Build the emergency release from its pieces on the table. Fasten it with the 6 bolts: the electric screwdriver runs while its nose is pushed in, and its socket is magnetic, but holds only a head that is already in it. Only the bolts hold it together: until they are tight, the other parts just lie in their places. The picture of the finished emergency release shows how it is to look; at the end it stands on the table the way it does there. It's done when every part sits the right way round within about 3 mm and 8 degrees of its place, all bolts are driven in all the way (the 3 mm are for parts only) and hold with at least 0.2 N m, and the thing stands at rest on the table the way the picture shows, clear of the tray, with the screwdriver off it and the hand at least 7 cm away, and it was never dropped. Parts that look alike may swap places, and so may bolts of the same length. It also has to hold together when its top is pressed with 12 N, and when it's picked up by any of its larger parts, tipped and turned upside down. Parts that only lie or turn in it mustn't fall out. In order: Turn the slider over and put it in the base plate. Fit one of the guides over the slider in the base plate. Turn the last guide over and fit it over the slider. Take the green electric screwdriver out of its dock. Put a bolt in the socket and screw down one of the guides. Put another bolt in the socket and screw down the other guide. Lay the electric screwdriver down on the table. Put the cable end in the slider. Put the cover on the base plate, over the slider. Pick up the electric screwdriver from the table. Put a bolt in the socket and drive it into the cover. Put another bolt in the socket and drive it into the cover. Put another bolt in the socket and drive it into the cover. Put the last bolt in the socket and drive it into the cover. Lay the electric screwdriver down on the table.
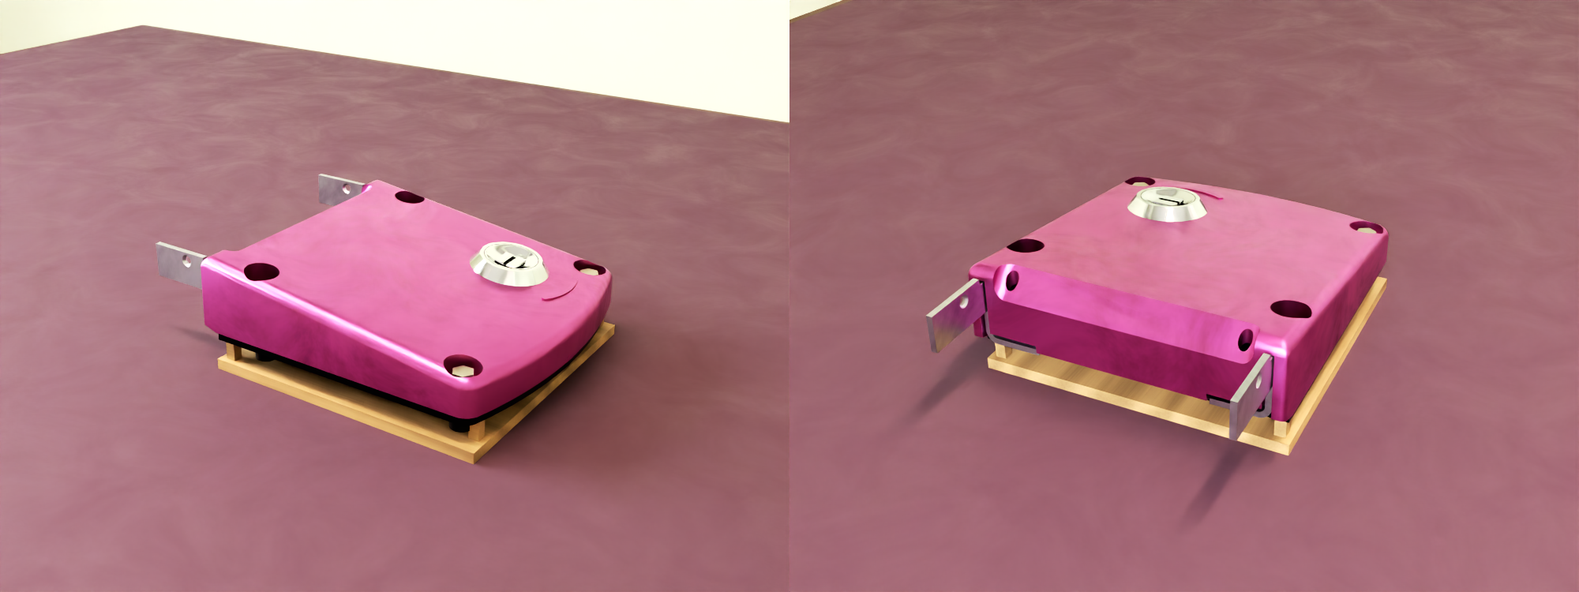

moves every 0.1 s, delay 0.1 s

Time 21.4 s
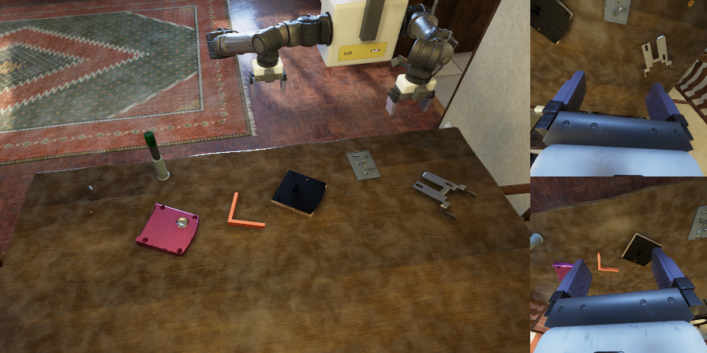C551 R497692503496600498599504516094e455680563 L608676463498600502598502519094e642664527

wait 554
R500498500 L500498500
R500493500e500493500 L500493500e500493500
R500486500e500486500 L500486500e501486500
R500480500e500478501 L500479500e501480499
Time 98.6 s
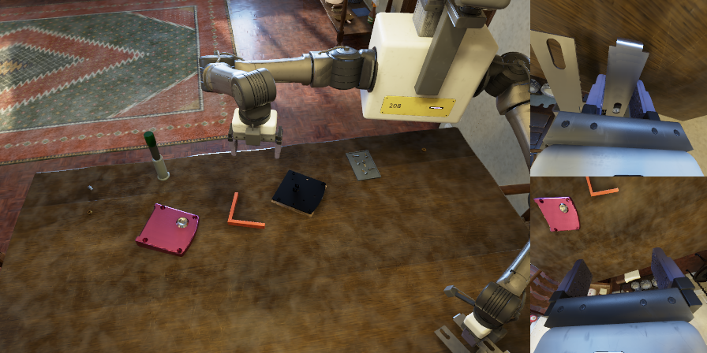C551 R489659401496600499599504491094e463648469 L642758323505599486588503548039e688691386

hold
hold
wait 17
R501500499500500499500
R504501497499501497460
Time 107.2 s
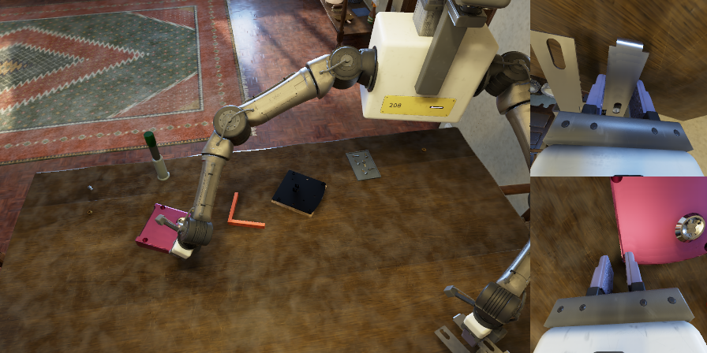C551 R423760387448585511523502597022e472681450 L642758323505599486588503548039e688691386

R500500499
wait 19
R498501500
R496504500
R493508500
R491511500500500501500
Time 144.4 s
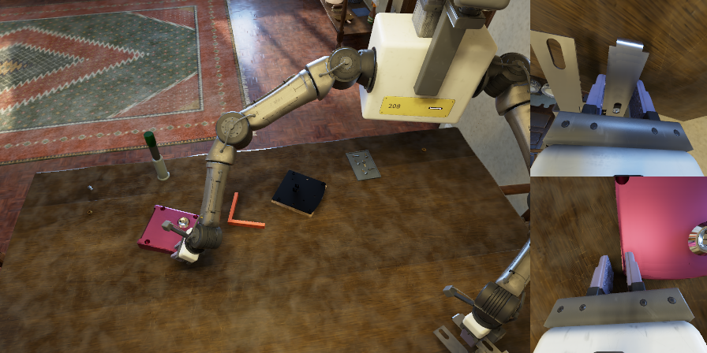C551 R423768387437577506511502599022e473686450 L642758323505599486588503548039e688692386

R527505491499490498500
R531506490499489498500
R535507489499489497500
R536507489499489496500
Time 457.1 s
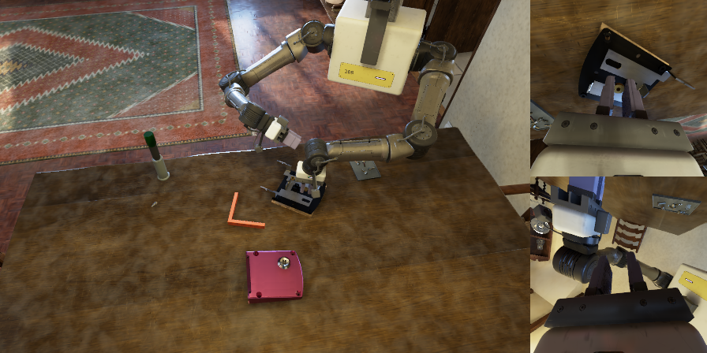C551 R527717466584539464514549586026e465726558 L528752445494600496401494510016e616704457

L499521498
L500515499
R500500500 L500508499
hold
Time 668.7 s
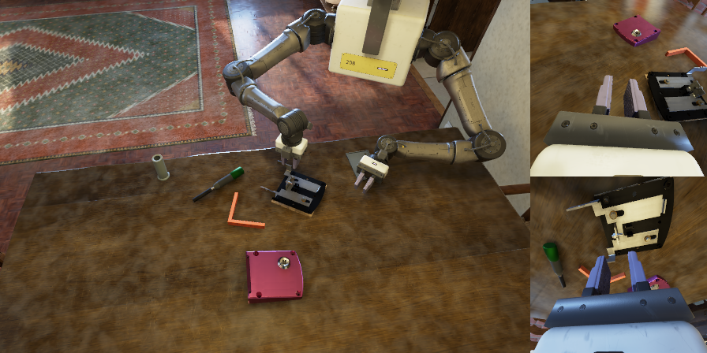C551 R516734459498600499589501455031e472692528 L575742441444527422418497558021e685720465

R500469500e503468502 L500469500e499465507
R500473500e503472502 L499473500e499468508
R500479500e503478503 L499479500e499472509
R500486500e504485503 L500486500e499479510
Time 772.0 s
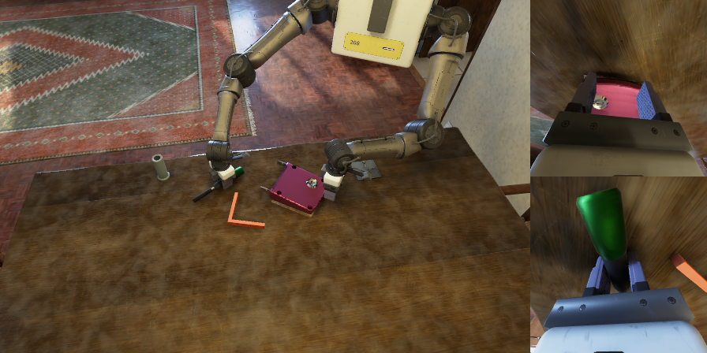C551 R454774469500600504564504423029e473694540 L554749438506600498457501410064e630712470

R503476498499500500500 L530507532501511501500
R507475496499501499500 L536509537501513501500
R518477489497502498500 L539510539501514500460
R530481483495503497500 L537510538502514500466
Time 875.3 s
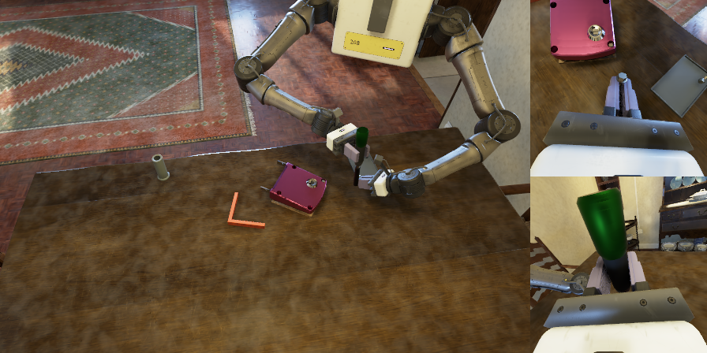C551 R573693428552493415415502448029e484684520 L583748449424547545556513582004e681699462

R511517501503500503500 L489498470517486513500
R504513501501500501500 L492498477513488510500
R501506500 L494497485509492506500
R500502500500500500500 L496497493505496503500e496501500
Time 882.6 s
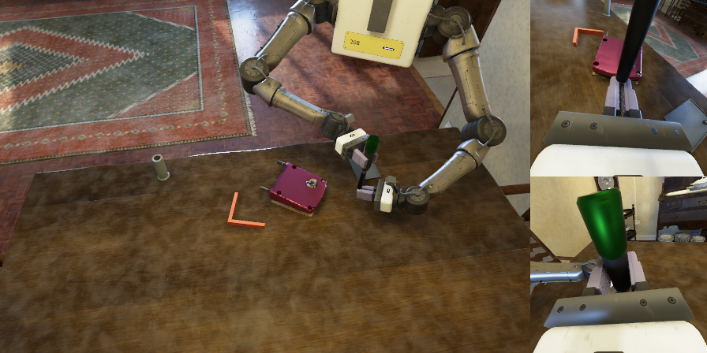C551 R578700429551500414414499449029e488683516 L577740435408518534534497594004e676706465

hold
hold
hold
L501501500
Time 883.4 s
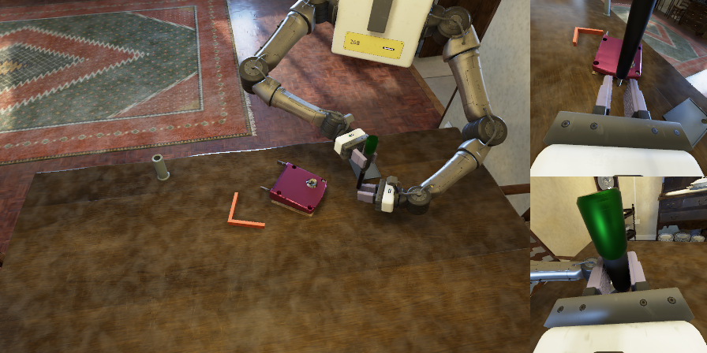C551 R577700429551500414414499449029e487683516 L578740435408519534534497594021e676706465

R470505501 L499491492506490503500
R461511499 L487487492509485504500
R454516497e482516527 L478484493512480505500
R452519496 L475483493514478505500
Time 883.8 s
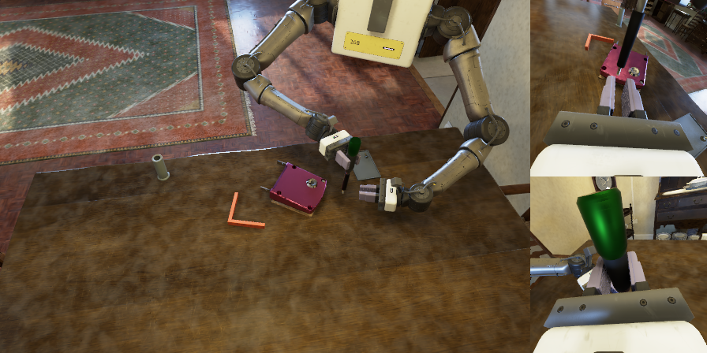C551 R561704429551500414414499449029e479687526 L574735432402511516515486598010e679708467

R451520496 L478486494515478503500
R459519496 L483490495516480502500
R469518497 L487494498516481501500
R480516499 L489498500517482500500
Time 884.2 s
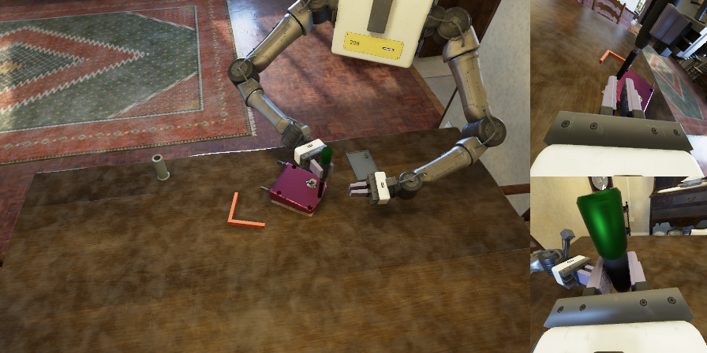C551 R545711428551501414414499449029e477697536 L566730430401507492490467594010e679710469

R487517499e532557525 L491501501519481498500
R491515499 L493505503520481496500
R495511500 L496509506520482495500
R498502499 L497512509520483494500
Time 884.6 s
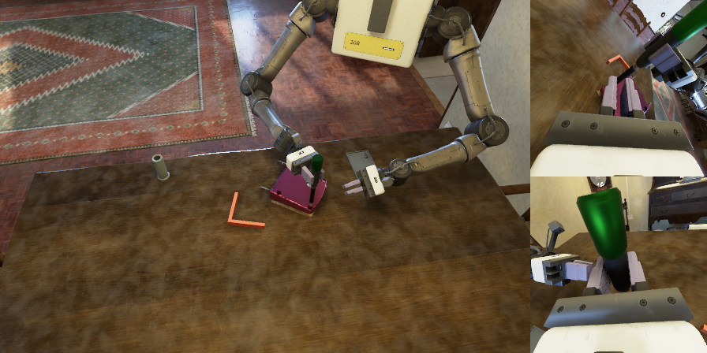C551 R540719428551501414414499449029e488717545 L561730431407516469465444575010e680708467

L499516513522484492500e496485490
L504520518523485490500
L507523525523486489500
L508524530523488487500
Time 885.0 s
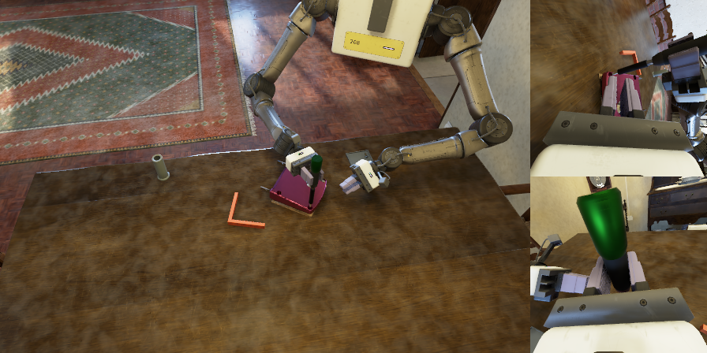C551 R540719427551501414414499449029e490720546 L561736437419539457443431544010e678702463

L509525534523489486500
L512524536522491485500
L514524540521493484500
L517521542520494483500
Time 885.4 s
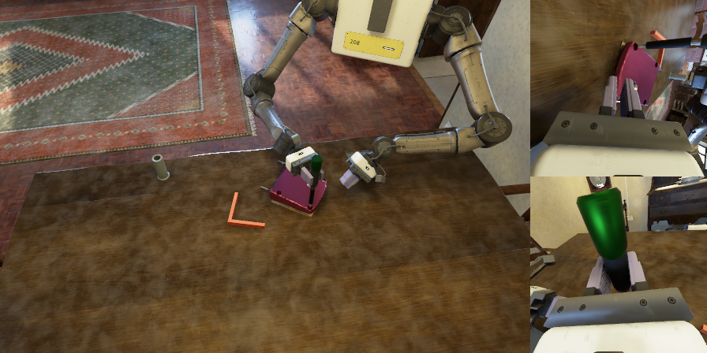C551 R540719427551501414414499449029e490720546 L564746450436567463425435512010e676699460

L519519546520496482500
L522517548519497482500
L524514549518499481500
L526512549517500480500
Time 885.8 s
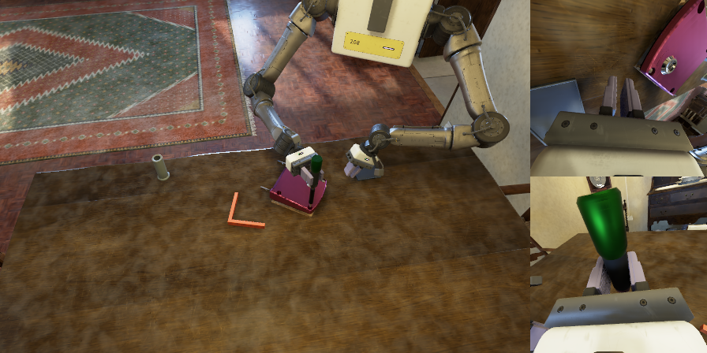C551 R540719427551501414414499449029e490720546 L572754468458589482411456492010e673698459

L526508547516501481500
L527505545515503481500e490498496
L530501543514505480500
R499499500 L532499540512506480500
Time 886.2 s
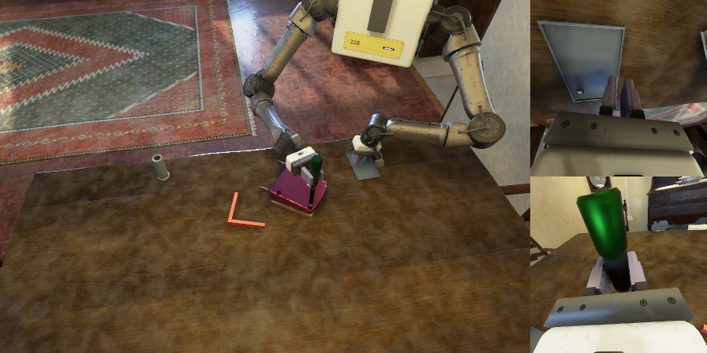C551 R540719427551501414414499449029e490720546 L585758489489599506401489488010e669697458

L530501536511506482500
L523505529509505485500
L514509518506504491500
L506510508503502496500
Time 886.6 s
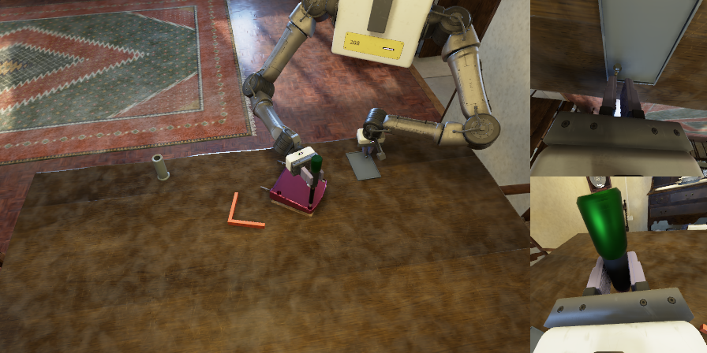C551 R540719428551501414414499449029e490719546 L594760501510598517401511495010e667698458

L502508502
L499505501
hold
hold
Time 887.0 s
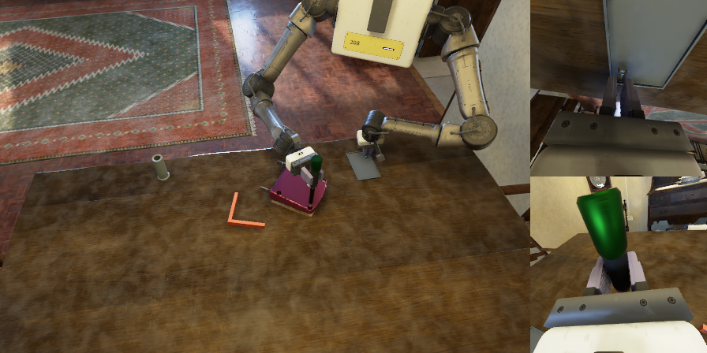C551 R540719427551501414414499449029e490719546 L595763503512597519401513496010e667700459

L500500499
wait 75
L500501501
R500500500 L500504503
R500502500 L499507505
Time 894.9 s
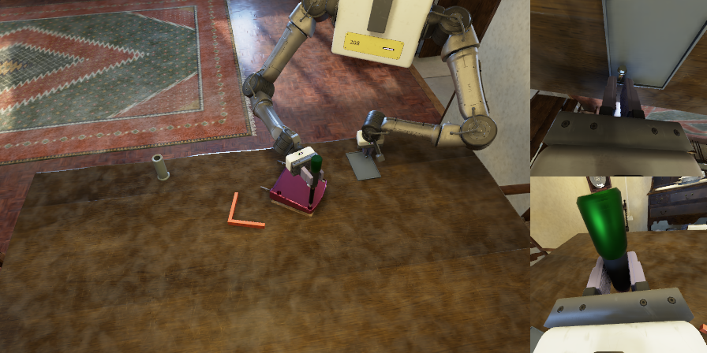C551 R540719427551501414414499449029e490720546 L595764503512597519401513496010e666701459

R500504500 L499510505499499500500
R500505500 L500511503
R501506499 L500509501
R501506499 L500505500
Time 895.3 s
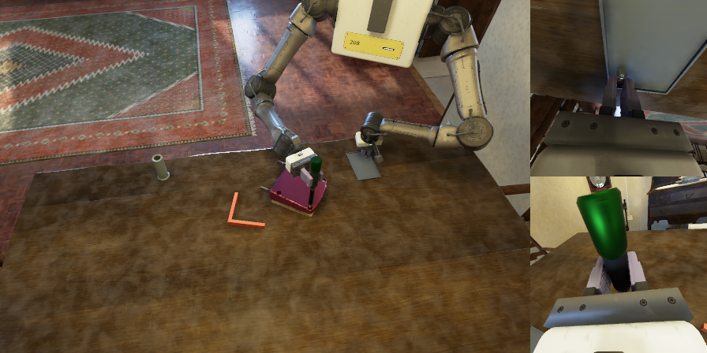C551 R540721428551501414414499449029e492721547 L595768504512598518401513495010e666703460

R500505500 L500502500
R499503500
hold
hold
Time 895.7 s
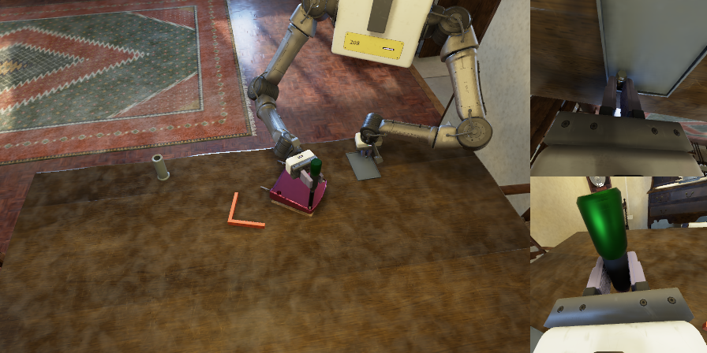C551 R540723428551501414414499449029e494724548 L595769505512598518401513495010e666703461

L500500499500500500496
hold
hold
hold
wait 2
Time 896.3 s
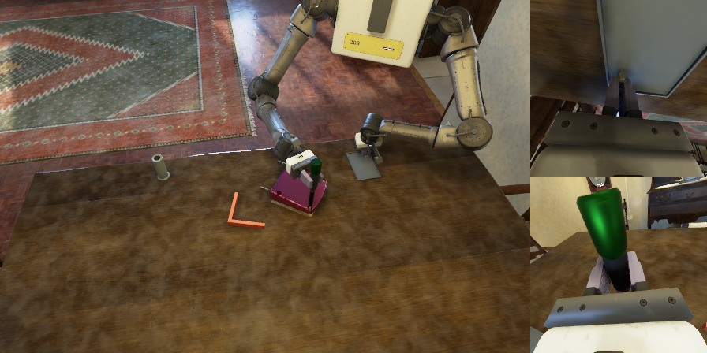C551 R540723427551501414414499449029e494724548 L595769504512598518401513495005e666703461

hold
hold
L499499499499500500500
L498498496495500502500
L496497493490501505500
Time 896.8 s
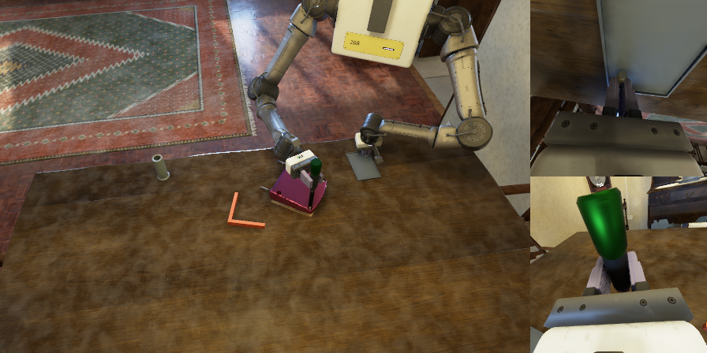C551 R540723427551501414414499449029e494724548 L595768504511598515401511495005e666703461

L496499491487501506500
L496501490487501506500
L497502493491500505500
L499502497495500503504
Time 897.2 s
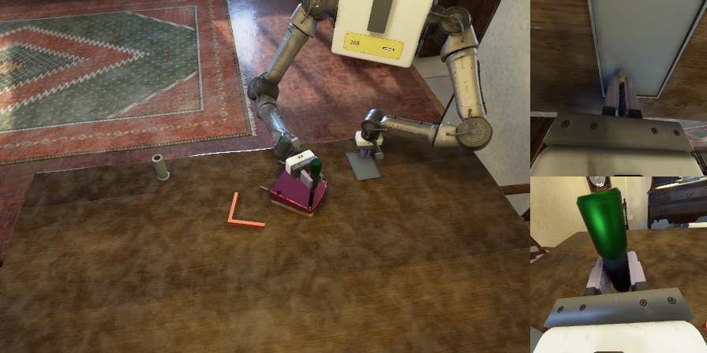C551 R540723427551501414414499449029e494724548 L593768501503600500400503495005e666703461

hold
hold
hold
hold
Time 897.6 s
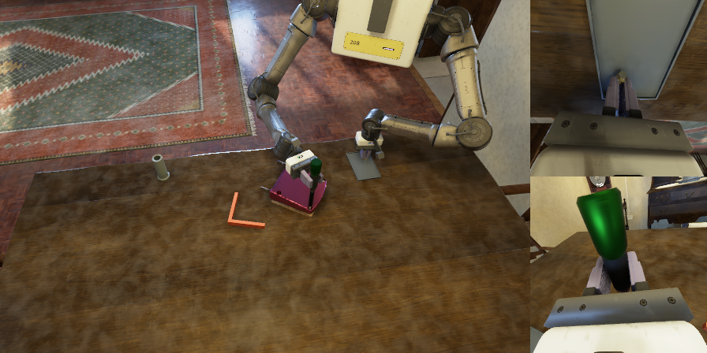C551 R540723427551501414414499449029e494724548 L593768501501600497400501495008e666703461

hold
hold
L500502499
L500503499
L501503499
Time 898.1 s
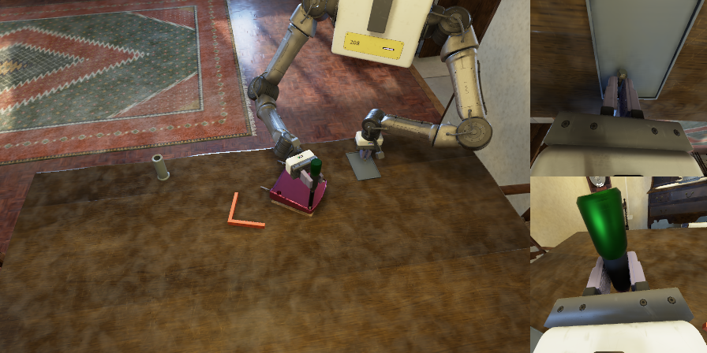C551 R540723427551501414414499449029e494724548 L593768500501600497400501495008e666703461

L500503499
hold
L500501499
hold
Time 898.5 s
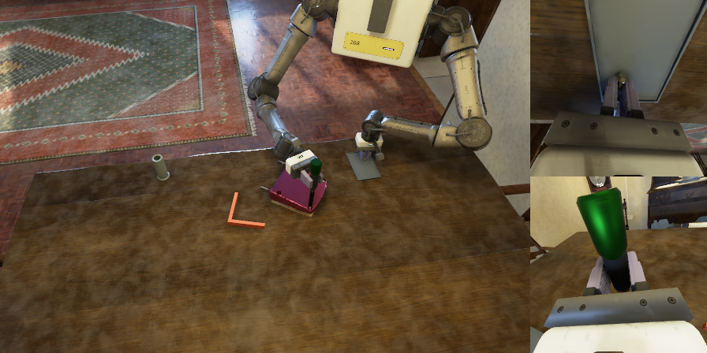C551 R540723427551501414414499449029e494724548 L593770500501600498400501495008e666704461

L500500499500500500491
hold
hold
hold
hold
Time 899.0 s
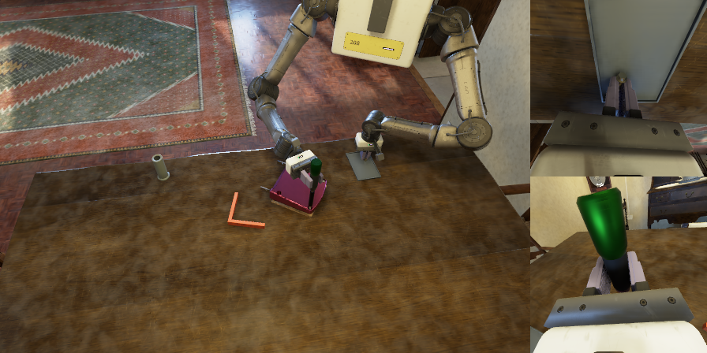C551 R540723427551501414414499449029e494724548 L593770500501600498400501495005e666704461

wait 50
R500500500
hold
hold
R500500500
hold
hold
hold
hold
R499500500
R499501500
hold
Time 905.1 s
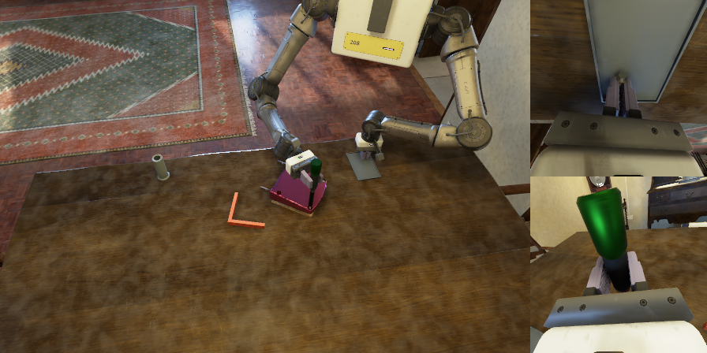C551 R540723428551501414414499449029e495724548 L593770500501600498400501495004e666704461

R500502500
R500502500
R500502500
hold
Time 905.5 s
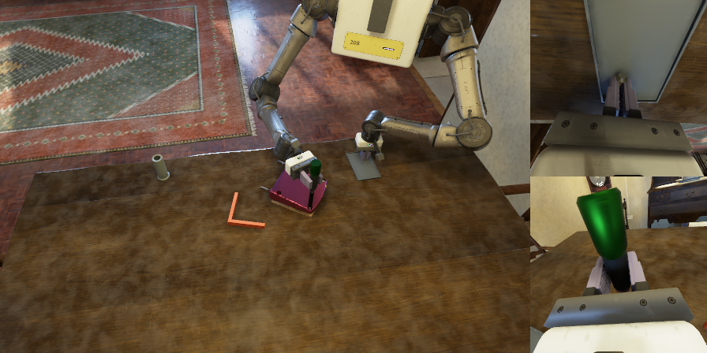C551 R540724428551501414414499449029e496725548 L593770500501600498400501495004e666704461

hold
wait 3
R500500499
R499501499
R500503500
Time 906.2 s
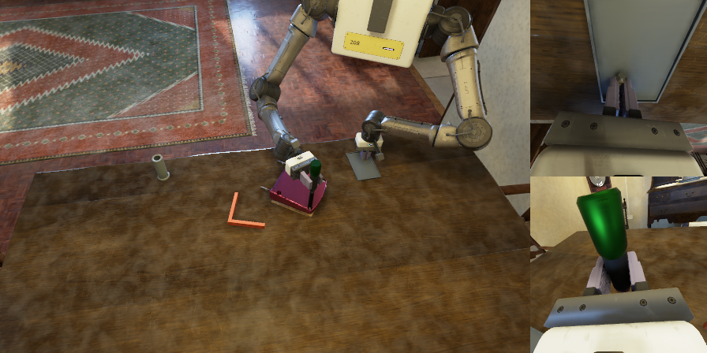C551 R540725427551501414414499449029e496725548 L593770500501600498400501495004e666704461

R500503500
R501503500
R500502500
hold
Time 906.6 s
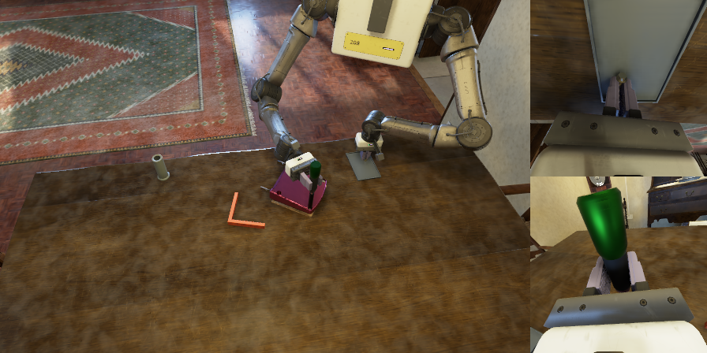C551 R540726428551501414414499449029e498727549 L593770500501600498400501495004e666704461

hold
hold
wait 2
R500501500
R500503500
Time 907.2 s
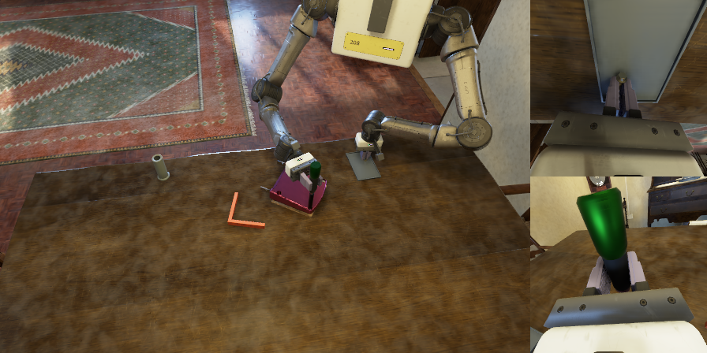C551 R540726428551501414414499449029e498727549 L593770500501600498400501495004e666704461

R500504499
R500503499
hold
hold
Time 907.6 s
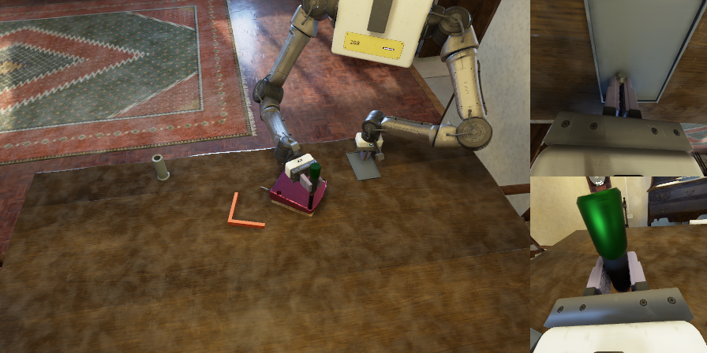C551 R540728427551501414414499449029e499728549 L593770500501600498400501495004e666704461

hold
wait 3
R500502500
hold
R500503500
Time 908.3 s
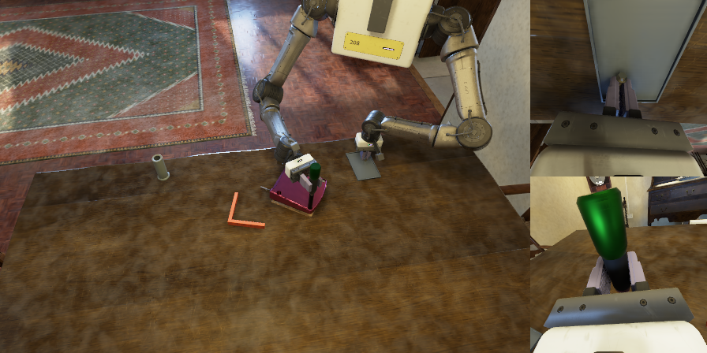C551 R540728427551501414414500449029e499728549 L593770500501600498400501495004e666704461

hold
hold
R501502500
R501503501
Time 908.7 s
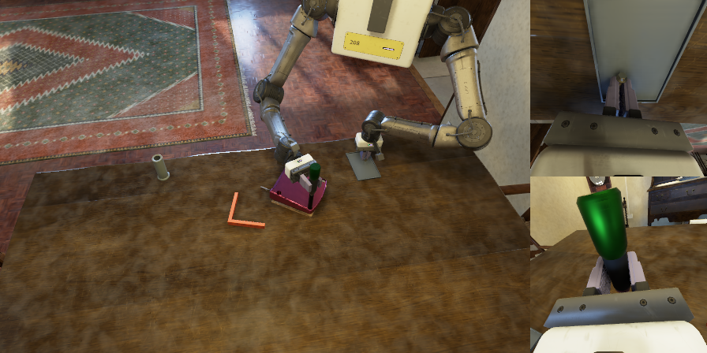C551 R540728427551501414414500449029e500728549 L593770500501600498400501495004e666704461

hold
R500503500
hold
hold
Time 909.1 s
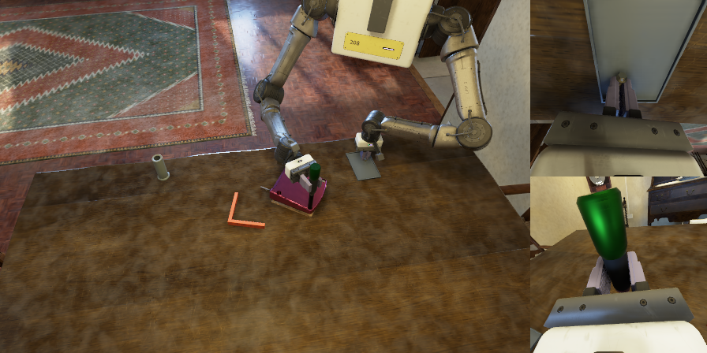C551 R539728427551501414414500449029e500728549 L593770500501600498400501495004e666704461

hold
R501503500
hold
hold
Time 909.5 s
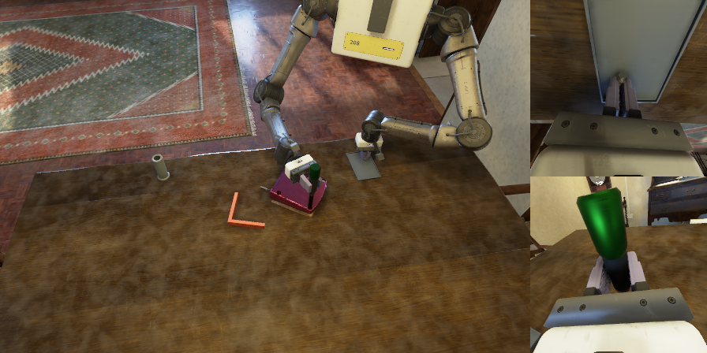C551 R540728427551501414414500449029e500728549 L593770500501600498400501495004e666704461

hold
R500503501
hold
R500503500
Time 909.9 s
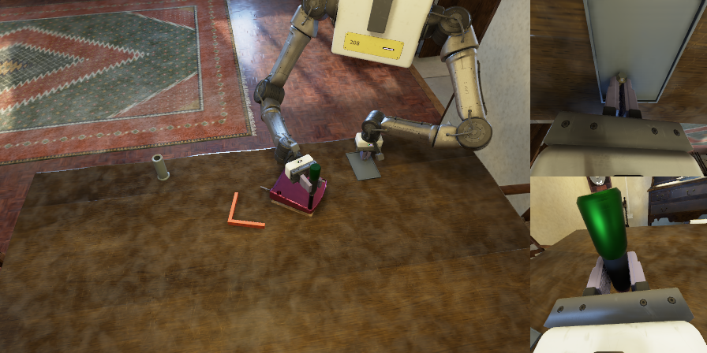C551 R540729427551501414414499449029e500729549 L593770500501600497400501495004e666704461

hold
hold
hold
hold
